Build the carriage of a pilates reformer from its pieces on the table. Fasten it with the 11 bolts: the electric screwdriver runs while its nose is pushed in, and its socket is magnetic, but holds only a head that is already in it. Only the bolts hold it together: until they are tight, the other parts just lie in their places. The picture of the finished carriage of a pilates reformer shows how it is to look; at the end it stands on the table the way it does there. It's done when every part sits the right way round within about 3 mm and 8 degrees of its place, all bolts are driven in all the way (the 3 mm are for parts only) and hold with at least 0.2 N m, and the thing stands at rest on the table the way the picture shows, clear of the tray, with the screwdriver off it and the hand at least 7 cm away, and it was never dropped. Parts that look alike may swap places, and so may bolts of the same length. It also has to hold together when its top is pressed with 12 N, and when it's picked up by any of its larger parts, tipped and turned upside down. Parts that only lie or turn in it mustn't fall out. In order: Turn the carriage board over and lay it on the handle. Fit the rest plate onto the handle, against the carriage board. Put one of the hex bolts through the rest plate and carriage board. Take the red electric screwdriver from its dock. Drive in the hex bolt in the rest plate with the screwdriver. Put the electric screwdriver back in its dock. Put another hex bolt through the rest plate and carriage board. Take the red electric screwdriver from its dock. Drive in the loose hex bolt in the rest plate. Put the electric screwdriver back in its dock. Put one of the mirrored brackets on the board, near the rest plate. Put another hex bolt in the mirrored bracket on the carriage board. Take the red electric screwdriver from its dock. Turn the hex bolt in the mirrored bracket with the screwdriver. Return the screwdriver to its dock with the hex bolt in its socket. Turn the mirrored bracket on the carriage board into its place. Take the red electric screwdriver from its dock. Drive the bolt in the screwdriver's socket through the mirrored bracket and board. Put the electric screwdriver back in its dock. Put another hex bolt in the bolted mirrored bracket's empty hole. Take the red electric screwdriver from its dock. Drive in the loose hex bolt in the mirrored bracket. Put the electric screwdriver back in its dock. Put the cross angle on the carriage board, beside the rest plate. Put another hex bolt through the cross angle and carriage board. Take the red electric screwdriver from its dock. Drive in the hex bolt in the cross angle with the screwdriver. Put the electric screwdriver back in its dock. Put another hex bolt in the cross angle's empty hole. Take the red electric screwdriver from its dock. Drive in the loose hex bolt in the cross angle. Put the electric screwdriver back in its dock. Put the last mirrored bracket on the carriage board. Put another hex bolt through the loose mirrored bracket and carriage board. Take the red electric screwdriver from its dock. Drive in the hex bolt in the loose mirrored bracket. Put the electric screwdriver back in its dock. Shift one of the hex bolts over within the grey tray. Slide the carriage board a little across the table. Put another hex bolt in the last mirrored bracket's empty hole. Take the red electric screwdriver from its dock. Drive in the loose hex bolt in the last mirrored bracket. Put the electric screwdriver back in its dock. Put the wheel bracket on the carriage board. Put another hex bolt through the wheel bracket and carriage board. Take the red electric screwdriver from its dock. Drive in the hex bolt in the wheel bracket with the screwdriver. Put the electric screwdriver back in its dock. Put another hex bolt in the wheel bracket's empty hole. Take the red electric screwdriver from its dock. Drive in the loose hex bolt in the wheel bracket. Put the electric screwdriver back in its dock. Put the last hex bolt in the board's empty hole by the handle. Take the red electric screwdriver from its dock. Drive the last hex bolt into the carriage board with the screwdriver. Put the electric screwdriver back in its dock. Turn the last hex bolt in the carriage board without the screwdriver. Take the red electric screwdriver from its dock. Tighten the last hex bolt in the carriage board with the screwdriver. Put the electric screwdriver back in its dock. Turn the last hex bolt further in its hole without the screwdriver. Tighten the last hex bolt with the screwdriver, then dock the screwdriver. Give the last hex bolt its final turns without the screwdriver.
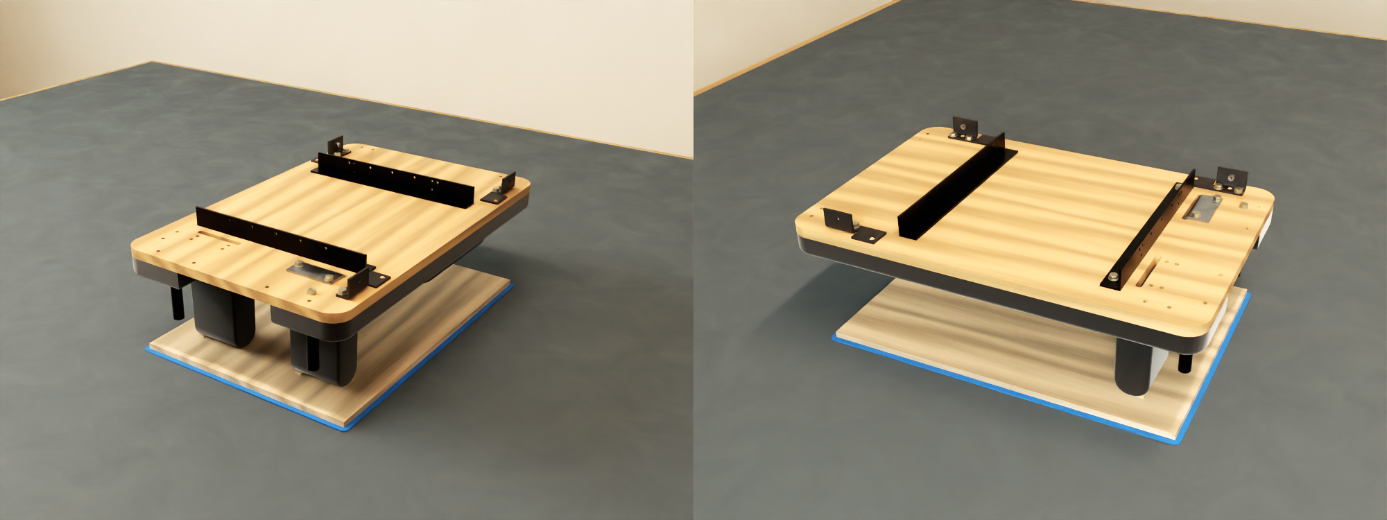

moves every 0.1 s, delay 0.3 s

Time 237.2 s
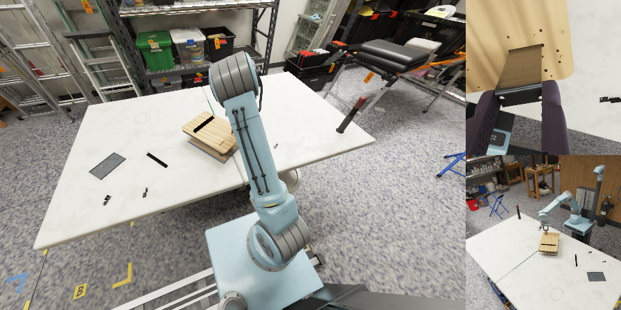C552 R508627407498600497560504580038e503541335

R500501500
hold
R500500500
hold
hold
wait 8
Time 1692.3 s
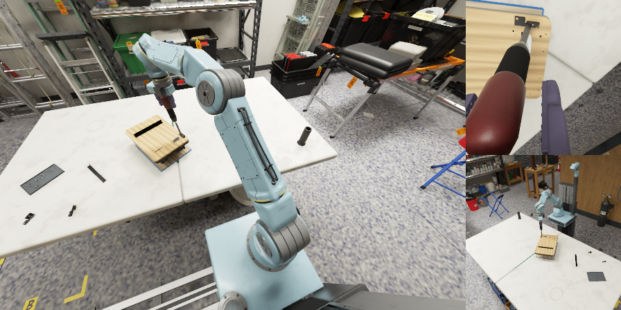C552 R439597394508600498592492462056e494549339

hold
R499500500500501501492
R497500501
R495500503499500500485
R494501503498500499500
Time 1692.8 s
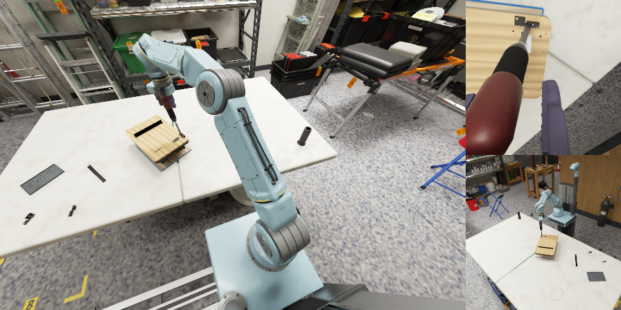C552 R439597394508600498592492462056e494549339

R494501503
R496500502499500500500
hold
hold
R501501500500500500485
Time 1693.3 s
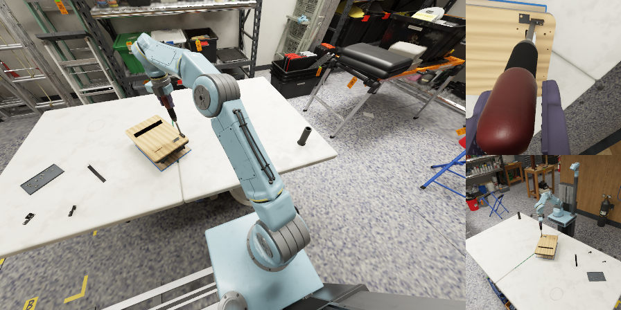C552 R436597395508600496592492462040e491553341

hold
R500500500
hold
hold
hold
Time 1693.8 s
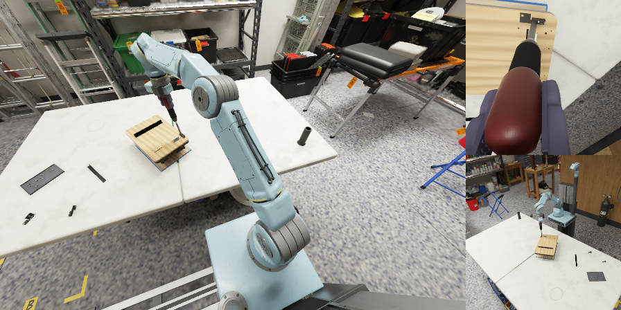C552 R436597395507600496592492462034e491554341

hold
hold
hold
hold
hold
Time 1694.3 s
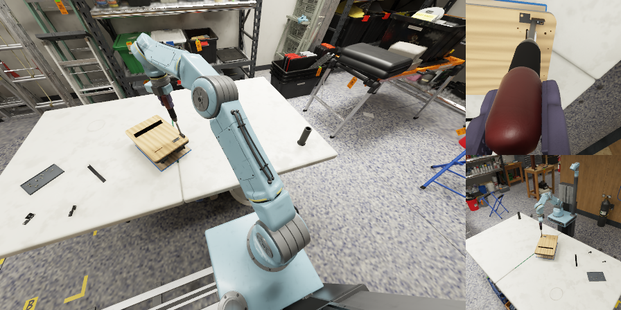C552 R436597395508600496592491462034e490554341

hold
hold
hold
hold
hold
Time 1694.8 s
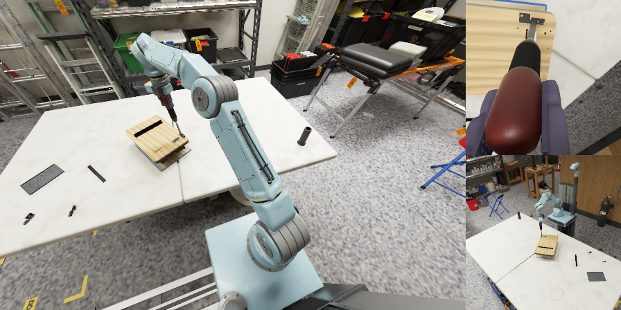C552 R436597395508600496592491462034e490554341

hold
hold
hold
hold
hold
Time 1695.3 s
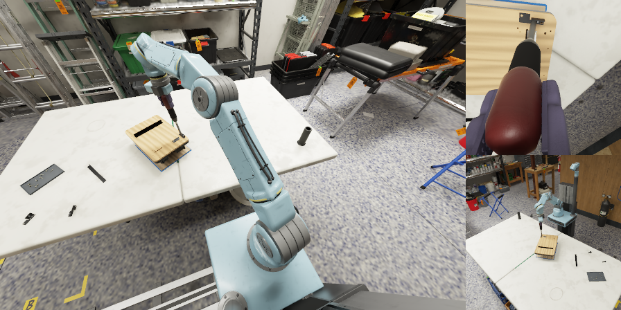C552 R436597395508600496592491462034e490554341

hold
hold
hold
hold
hold
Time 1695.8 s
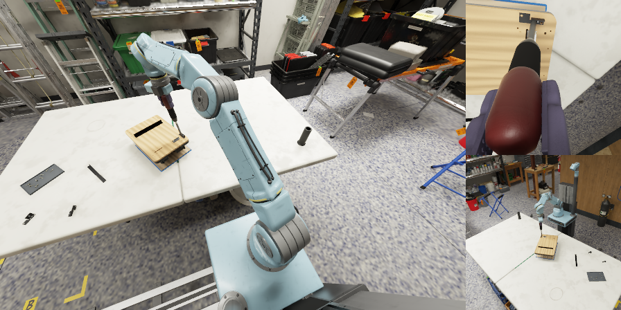C552 R436597395508600496592491462034e490554341

hold
hold
hold
hold
hold
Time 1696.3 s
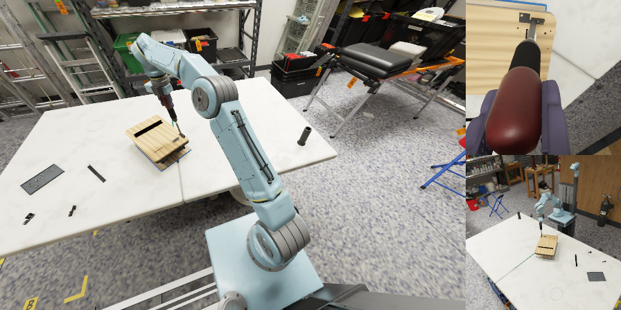C552 R436597395508600496592491462034e490554341

hold
hold
hold
hold
hold
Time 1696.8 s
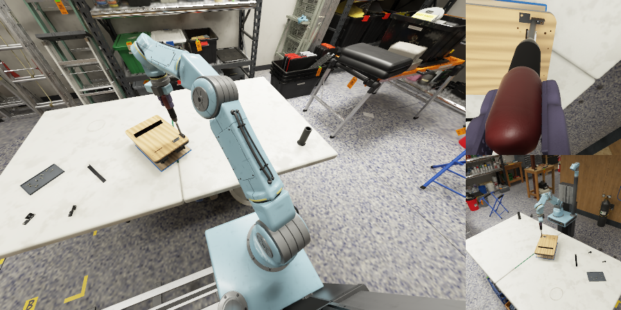C552 R436597395508600496592491462034e490554341

hold
hold
hold
hold
hold
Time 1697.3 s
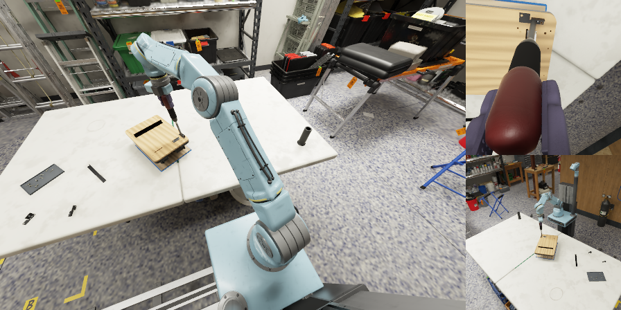C552 R436597395508600496592491462034e490554341

hold
hold
hold
hold
hold
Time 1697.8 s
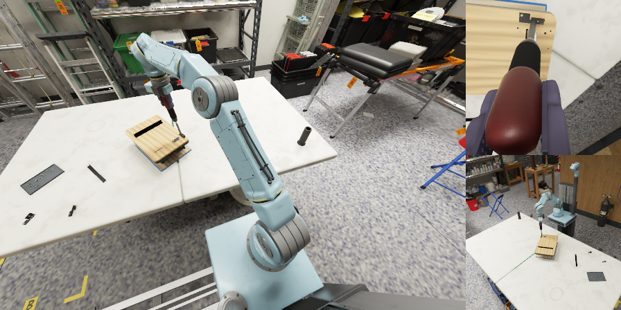C552 R436597395508600496592491462034e490554341

hold
hold
hold
hold
hold
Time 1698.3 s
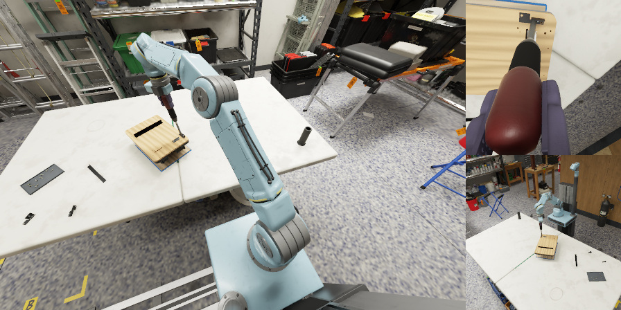C552 R436597395508600496592491462034e490554341

hold
hold
hold
hold
hold
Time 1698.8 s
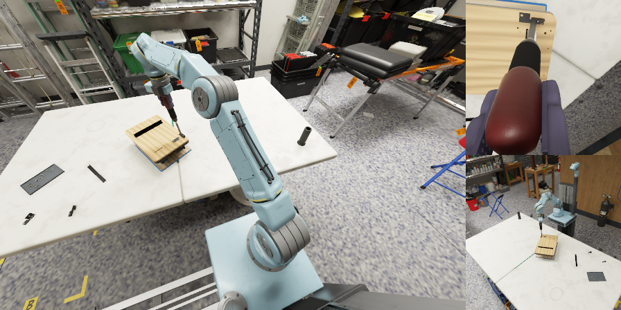C552 R436597395508600496592491462034e490554341

hold
hold
hold
hold
hold
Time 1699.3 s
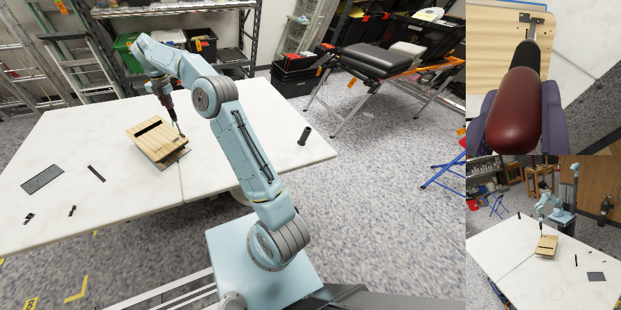C552 R436597395508600496592491462034e490554341

hold
hold
hold
hold
hold
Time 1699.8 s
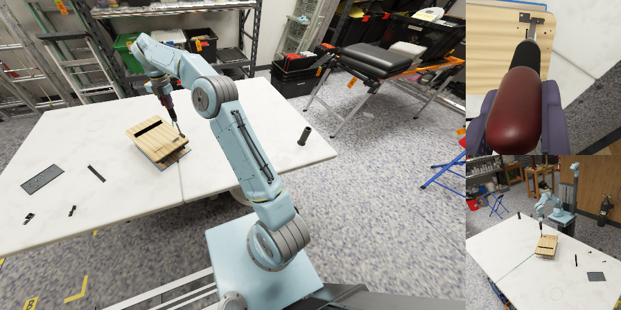C552 R436597395508600496592491462034e490554341

hold
hold
hold
hold
hold
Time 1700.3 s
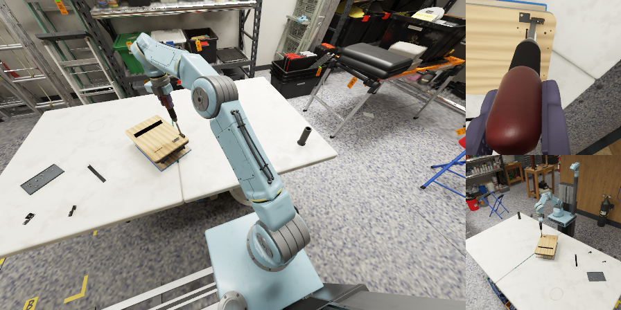C552 R436597395508600496592491462034e490554341

hold
R500500500500500501514
R500500500500500501504
hold
hold
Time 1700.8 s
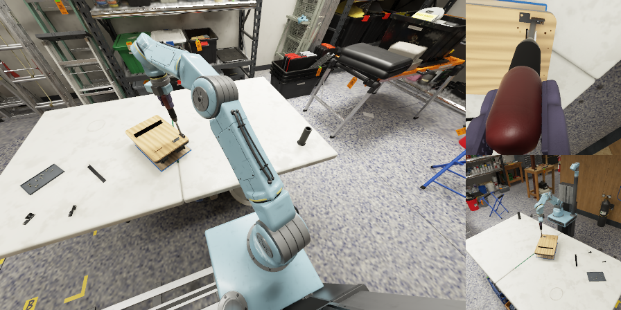C552 R436597395508600496592491462034e490554341

hold
R500500502
R501500503
R501500503499500500500
R501500502498500500500
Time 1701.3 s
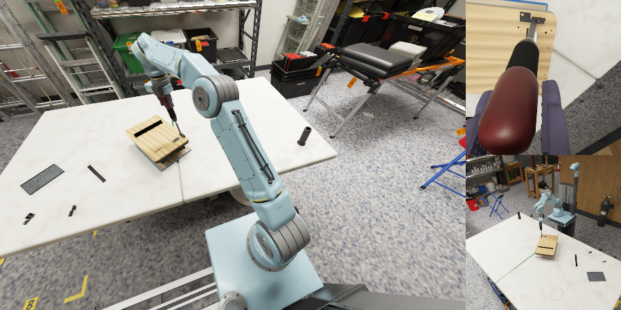C552 R436597395507600496592492462038e491553341

hold
hold
hold
R500500501500500501487
hold
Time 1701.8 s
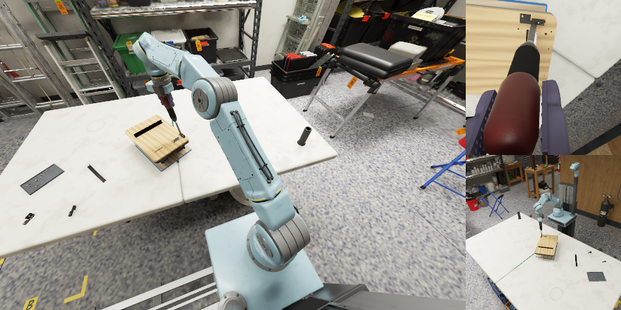C552 R437597397507600494592491462038e490555342

R500500500500500500500
hold
R500500500
hold
hold
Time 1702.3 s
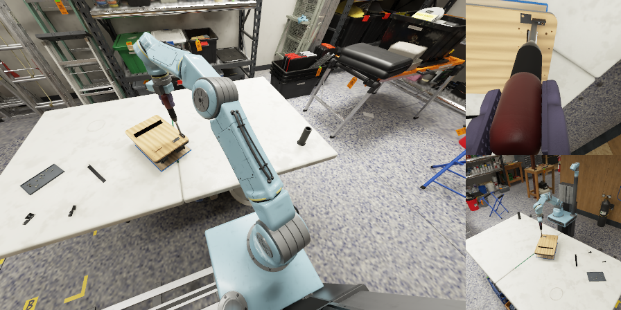C552 R437597397506600494592492462034e490555342

hold
hold
hold
hold
hold
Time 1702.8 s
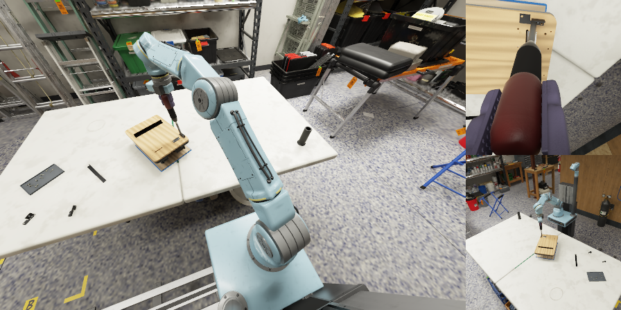C552 R437597397507600494592491462034e490555342

hold
hold
hold
hold
hold
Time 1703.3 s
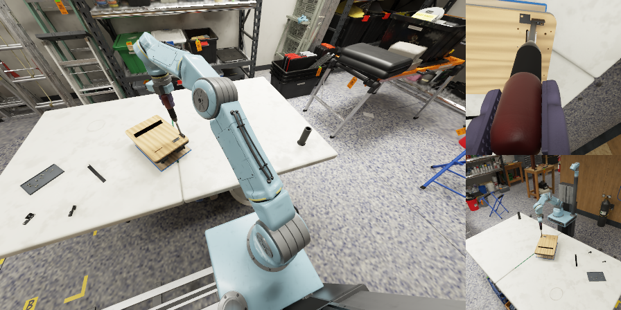C552 R437597397507600494592491462034e490555342

hold
hold
hold
hold
hold
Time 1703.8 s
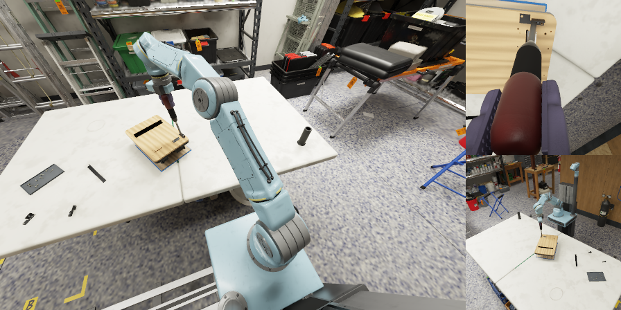C552 R437597397507600494592491462034e490555342

hold
hold
hold
hold
hold
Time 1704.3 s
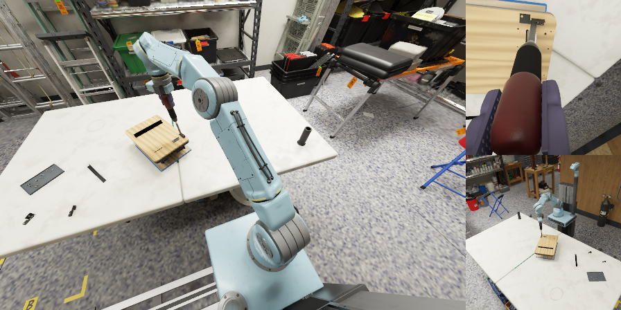C552 R437597397507600494592491462034e490555342

hold
hold
hold
hold
hold
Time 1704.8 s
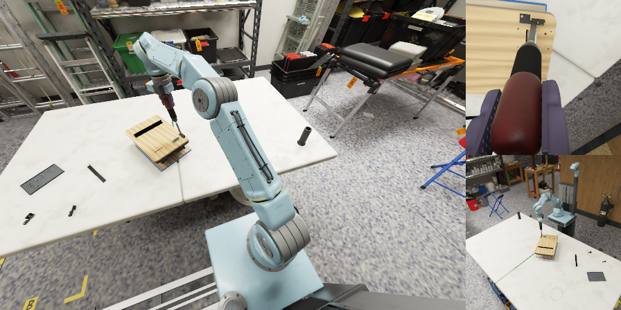C552 R437597397507600494592491462034e490555342

hold
hold
hold
hold
hold
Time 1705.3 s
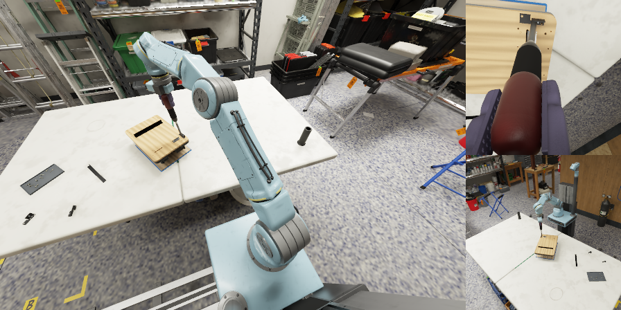C552 R437597397507600494592491462034e490555342

hold
hold
hold
hold
hold
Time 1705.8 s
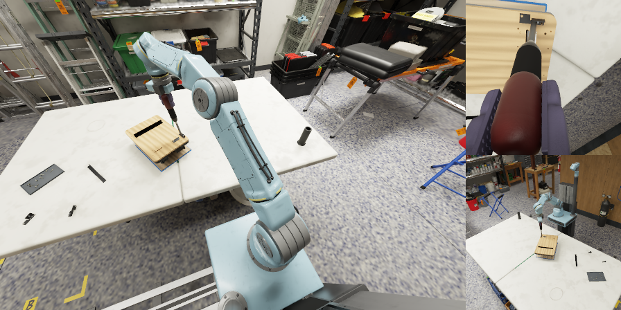C552 R437597397507600494592491462034e490555342

hold
hold
hold
hold
hold
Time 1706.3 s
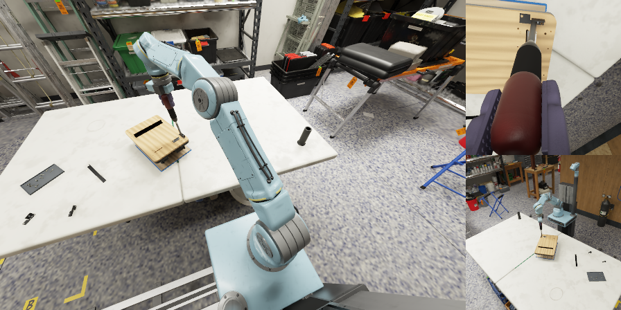C552 R437597397507600494592491462034e490555342

hold
hold
hold
hold
R499500500501503500500
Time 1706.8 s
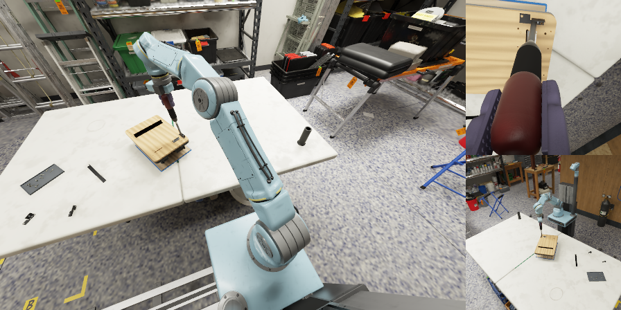C552 R437597397507600494592491462034e490555342

R499499498502519499500
R497498496503537498500
R496499495504544498500
R495499495504545498500
R495499497504545497500
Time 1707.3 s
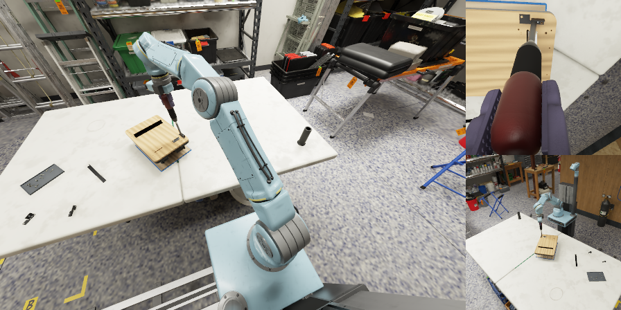C552 R437597396507600494587491451034e490555342

R494499498504545497500
R494499499504545497500
R493499500505546497500
R493499501504545496500
R494499502504545497500
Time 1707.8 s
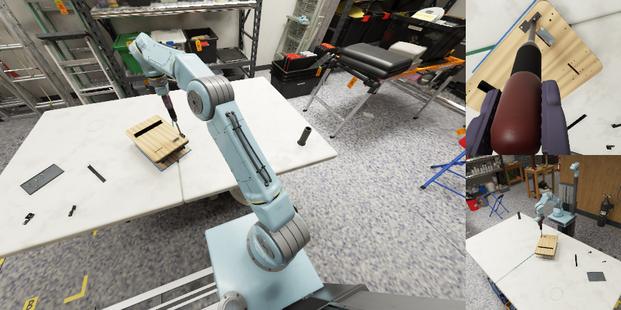C552 R434597394506600494519493402034e488553339

R495500503505546497500
R495500504505546497500
R496500505504545496500
R497500506504542497500
R499500504503526498500
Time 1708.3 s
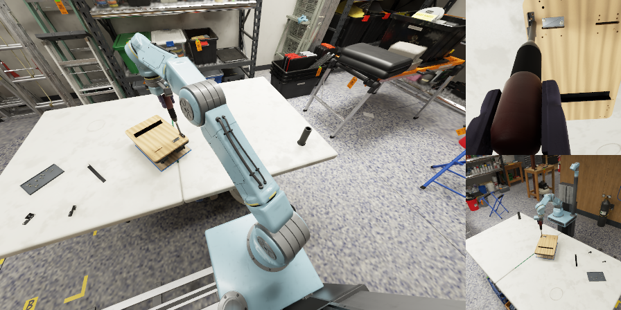C552 R431597394506600495437499422034e482556337

hold
R500500500501501499500
hold
hold
hold
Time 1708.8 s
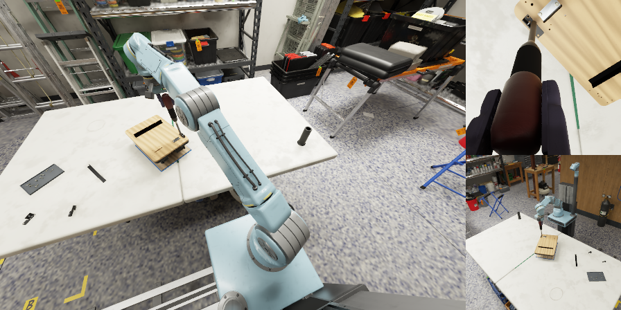C552 R429597396506600495405504469034e479561338

hold
hold
hold
R500500502502510498500
R500500505503529497500
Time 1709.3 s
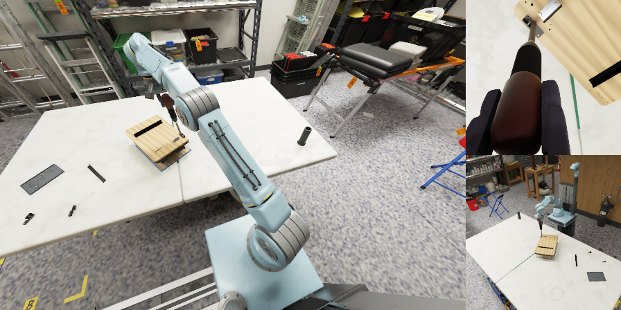C552 R429597396506600495405504470034e478561338

R500500507504542497500
R501500508504545497500
R502500507504545496500
R503500506504545496500
R504500505504545496500
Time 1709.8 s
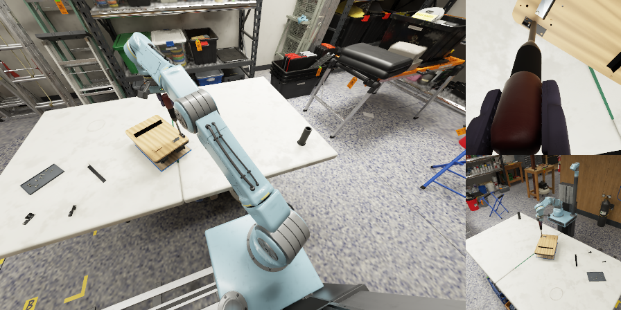C552 R429597398506600495400507507034e477564340

R505500504504546496500
R506500503504545496500
R507499502504545496500
R507499502504545496500
R507499500504545496500e504491497
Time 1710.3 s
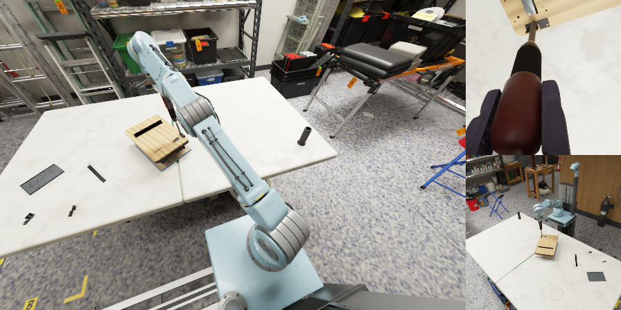C552 R430597401507600494442509581034e475571343

R507499499504545496500
R507499499504546497500
R505499499503535497500
R502499499502517498500
hold
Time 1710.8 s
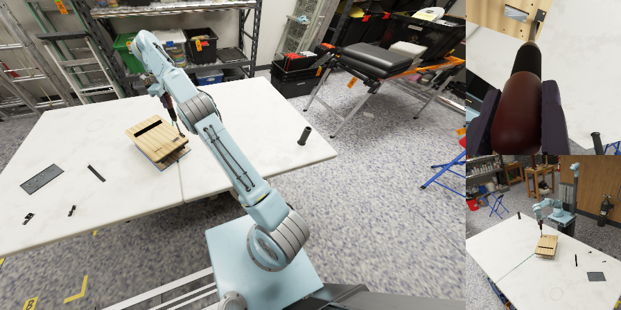C552 R433597402507600494524504597034e477567342

R500499500501500499500
hold
hold
hold
hold
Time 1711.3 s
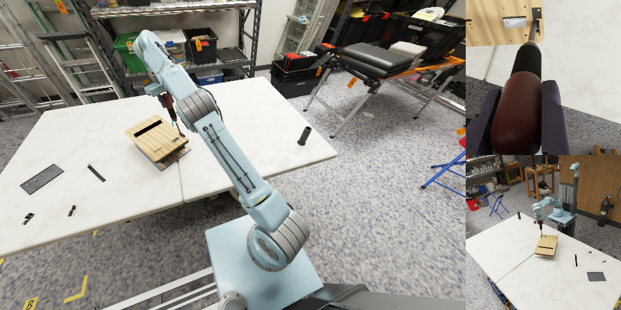C552 R435597402507600494554501584034e477564340

hold
hold
R500500500501497499500
R499500500501494499500
R499500500501492499500
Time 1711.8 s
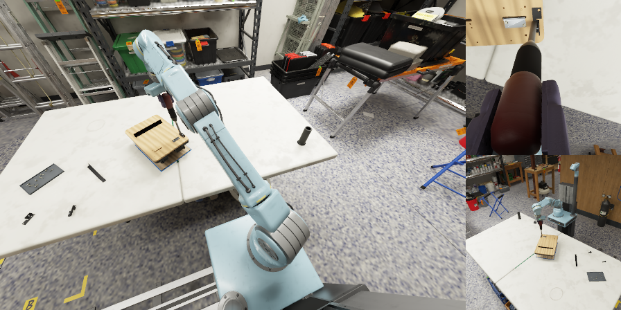C552 R435597402507600494554502584034e477565341

R499500500501492499500
R500500500501493499500
R499500500501493499500
R499500500501492499500
R499499500501492499500
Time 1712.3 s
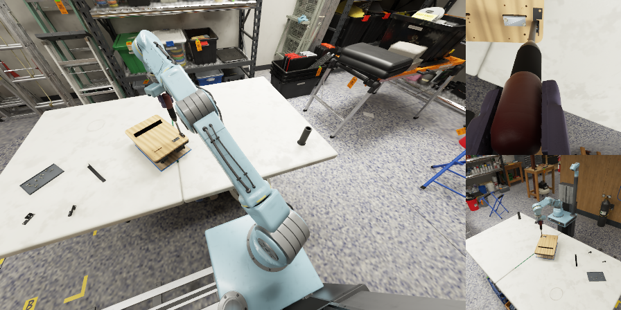C552 R434597402507600494545502589034e477565340

R499499500501493499500
R499500500501493499500
R499500500501492499500
R499500500501492499500
R498500501501492499500
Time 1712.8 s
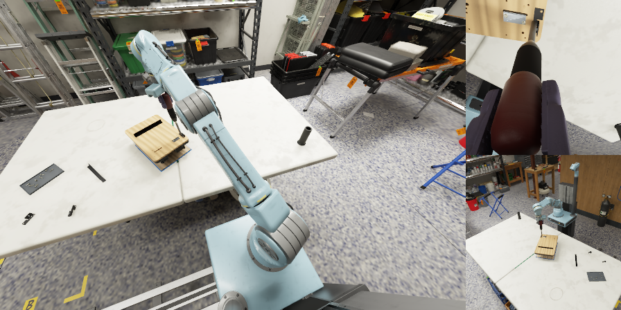C552 R433597401508600495532502595034e477565340

R498499501501492499500
R498499501501493499500
R499499501501493499500
R499499501501492500500
R499499501501493500500
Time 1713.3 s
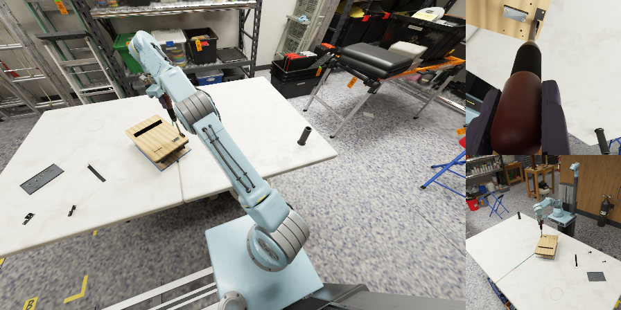C552 R433597401509600496518502598034e476566340

R499499500501493499500
R499499500501492499500
R499499500501492500500
R499499500501493500500
R499499499501493499500
